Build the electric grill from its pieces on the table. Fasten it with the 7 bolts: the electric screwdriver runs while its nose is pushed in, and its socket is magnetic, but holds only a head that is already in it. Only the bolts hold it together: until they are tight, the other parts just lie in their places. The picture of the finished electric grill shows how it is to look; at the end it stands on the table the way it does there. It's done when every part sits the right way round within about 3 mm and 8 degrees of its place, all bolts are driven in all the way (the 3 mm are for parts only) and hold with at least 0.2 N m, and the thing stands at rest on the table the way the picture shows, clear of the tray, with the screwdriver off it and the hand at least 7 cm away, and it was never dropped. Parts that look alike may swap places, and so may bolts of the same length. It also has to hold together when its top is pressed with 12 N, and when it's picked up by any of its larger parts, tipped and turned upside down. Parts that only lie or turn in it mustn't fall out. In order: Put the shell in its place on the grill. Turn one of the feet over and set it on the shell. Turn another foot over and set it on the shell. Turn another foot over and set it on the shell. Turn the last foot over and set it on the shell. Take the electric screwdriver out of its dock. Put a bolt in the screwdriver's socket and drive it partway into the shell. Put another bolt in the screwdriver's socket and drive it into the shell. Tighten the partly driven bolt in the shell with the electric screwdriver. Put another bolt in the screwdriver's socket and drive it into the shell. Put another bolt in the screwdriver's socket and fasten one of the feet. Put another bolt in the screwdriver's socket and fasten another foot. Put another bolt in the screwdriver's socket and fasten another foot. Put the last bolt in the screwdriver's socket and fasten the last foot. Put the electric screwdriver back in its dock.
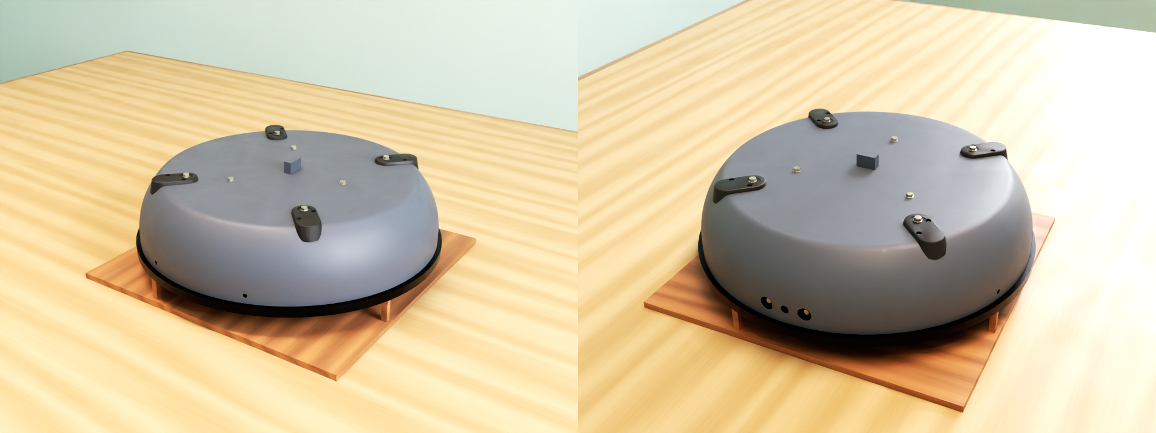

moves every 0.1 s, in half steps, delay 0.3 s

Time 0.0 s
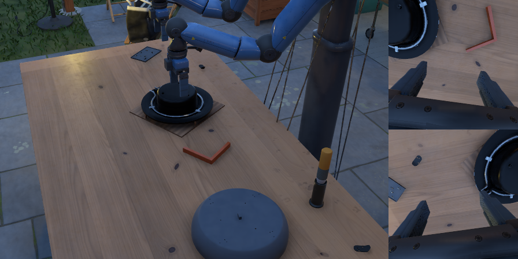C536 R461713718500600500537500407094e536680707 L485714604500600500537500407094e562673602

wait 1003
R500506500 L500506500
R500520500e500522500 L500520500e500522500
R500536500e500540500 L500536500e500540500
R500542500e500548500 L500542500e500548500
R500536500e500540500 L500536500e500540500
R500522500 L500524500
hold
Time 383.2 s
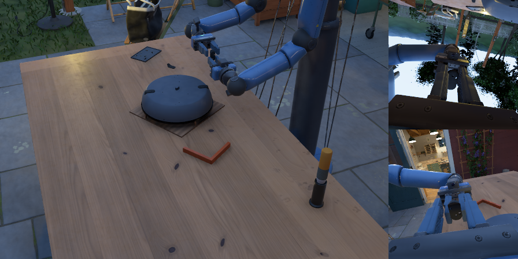C536 R517712673536500407407499464040e568688752 L517720674464500593407499464022e605688650

R474508557507500504500 L506504480493502496500
R466524564517502514500 L493514493483512486500
R456544569528504526500 L471526514467524473500
R448556573535504533500 L457532529454530464500
R446562577540502534500 L451534537447528464500
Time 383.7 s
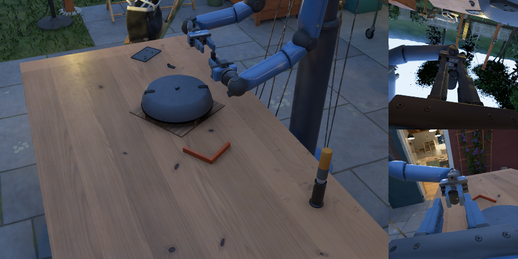C536 R512714685536505407407498464040e567688753 L518721671465505594406501465022e605688650

R445564581541500535500 L447534536441526470500
R447562585541496535500 L447534532437524475500
R447562585543494534500 L447534529435522482500
R447564582545492533500 L443534527432520490500
R446562584546488531500 L439532526430516496500
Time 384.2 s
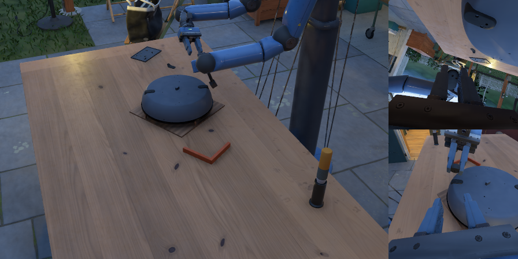C536 R496731708524550417410480461040e561688754 L503731680502559580403521487021e580683647

R447558585546486531500 L437530525430516504500
R446556587546484529500 L434528526433514513500
R448554588547482527500 L436526524438514521500
R448554591548480525500 L448518520451512520500
R447554592549478521500 L464510514467508516500
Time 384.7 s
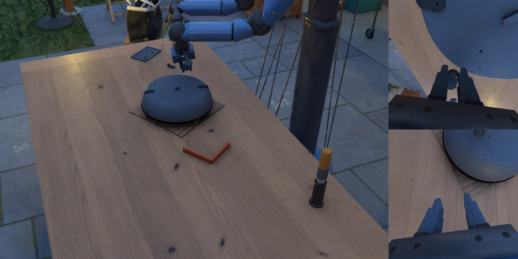C536 R482748732513584448422476442040e553687755 L486740688511596527402515490022e558671661

R447550585547478517500 L481506507483504510500
R450542575543478515500
R462530556534482511500
R477520535524488507500
R488510518514492505500
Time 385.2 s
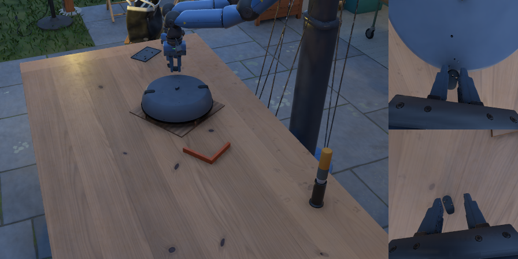C536 R468762755502599489440493421040e544684756 L477743691500600499400500495022e552664670

R494502506
hold
hold
hold
hold
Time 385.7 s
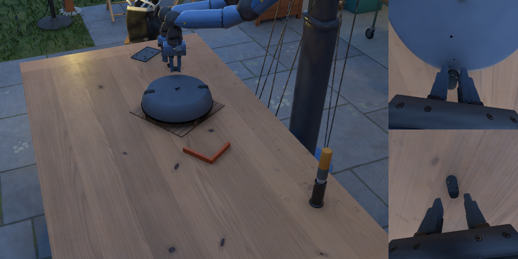C536 R465765760500600500445500417040e541683755 L477743691501600499400500495022e552664670

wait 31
L502500494
L501502481
L502506475
L504510476
L502512482500498500500
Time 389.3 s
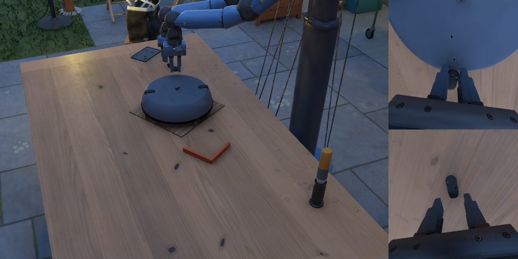C536 R465765760500600500445500417040e541683755 L477743691501600499400501495022e552665670

L500512493
L500510500
L500508500
L500508500
L500508500
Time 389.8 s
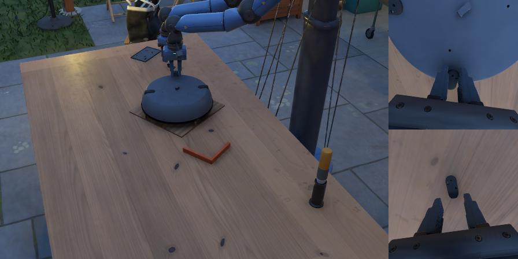C536 R465765760500600500445500417040e541683755 L478746686501600500400501494022e552665668

L500504500
hold
hold
L502500501
hold
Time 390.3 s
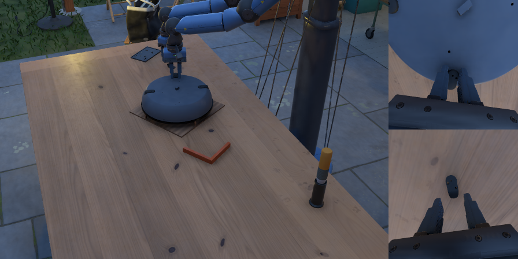C536 R465765760500600500445500417040e541683755 L478748686501600499400501494022e552665668

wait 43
R502502501 L500500500500500500515
R503516499 L500500500500500500507
R502528497
R502530497
R502526497 L500496500500500500507
R501520498 L501482498
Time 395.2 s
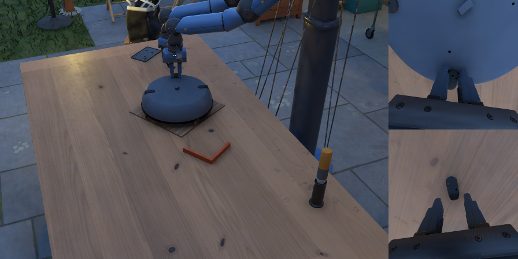C536 R465767760500600500445500417040e541683755 L478748686501600499400501494022e552665668

R501514498500500500471 L501470498500500500508
R501508498 L503466499
R500502500 L502468501
L500482500
L500494500
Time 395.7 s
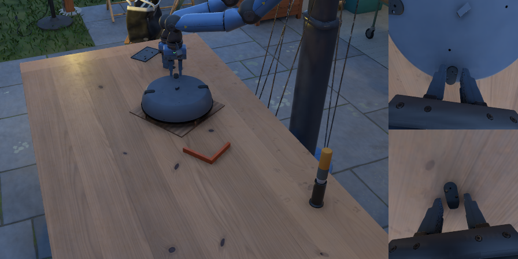C536 R465773759500600500445500417032e538682755 L478742686500600499400500494037e554667667

hold
hold
hold
hold
hold
hold
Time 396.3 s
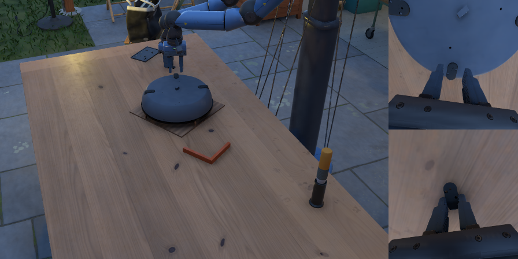C536 R465773760500600500445500417022e538682755 L478740686501600499400501494037e554667667

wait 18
R501488498 L505498496504490498500
R502472497498502499500 L512494493509474494500
R510458482491504499500 L518490488517458490500
R520448460481508497500 L521486483522444486500
R535448434470512492500 L524486482523436484500
R548454414460516488500 L527484482522436481500
R555458404455516484500 L525484481523438477500
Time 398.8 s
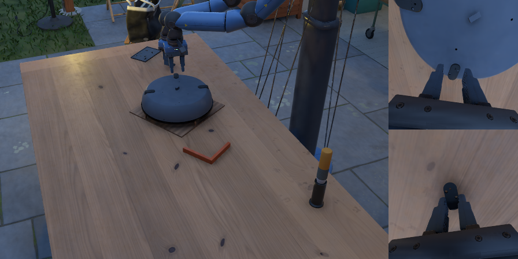C536 R466768758500600497443498418022e541683755 L480739684504600507403506476037e555668664

R555456404455516481500 L524484482523438477500
R555456407455516477500 L524484482524438475500
R558456411456514475500 L524486482523438472504
R556454410457514474500 L522486481525440471500
R554454409457512474500 L523484480526442469500
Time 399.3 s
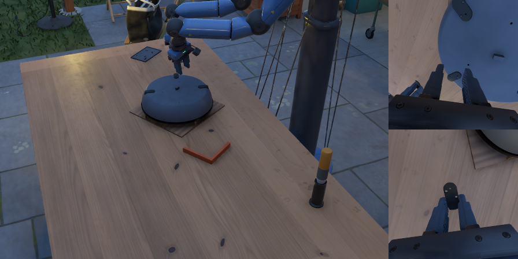C536 R478755735508592462431478431022e552686754 L487735679510594533438532429037e561673656

R553454410457510471500 L523482480527442467500
R554452413459510468500 L521482480527444467505
R554450413460508466500 L522482478528446466500
R554448413459506465500 L524482475530448462497
R553448415461504464500 L524480475531450461500
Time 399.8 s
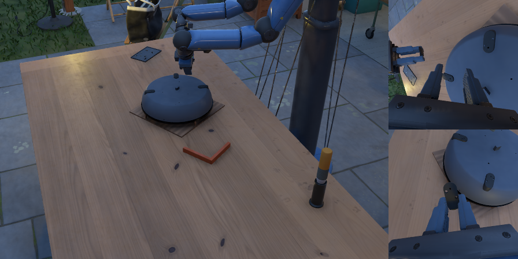C536 R495741709523563426416474452022e560688753 L494730673507578562504562422042e570678647

R553448415462504463500 L526480479532452459500
R552450419464502464500 L528478483535454459500
R548454426466500468500 L529478486538458458500
R537464441473500472500 L534478489539460456500
R525476459482500480500 L534476492540462455500
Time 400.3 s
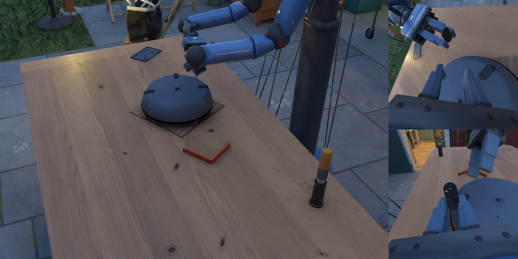C536 R509727685534523409408489463022e564688752 L501724667495555583560568458039e580682642

R515486478491500489500 L537476496542464456504
R506494494496500495500 L539478500544468457500
L543478505546470456500
R500500500 L543478507546472456500
L538480509541478465500
